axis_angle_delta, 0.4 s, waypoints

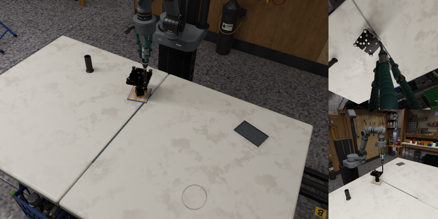R 544 90 306, 1 1 -100, -14 99 1, 32. Base. Camera 1547 648 1098, -65 -29 -71, -44 90 4

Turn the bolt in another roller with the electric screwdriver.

position: 0.0 -0.1 0.1; rotation: -0.38 0.92 -0.07 0.5; gripper: 0.1
base: 0.0 0.0 0.0
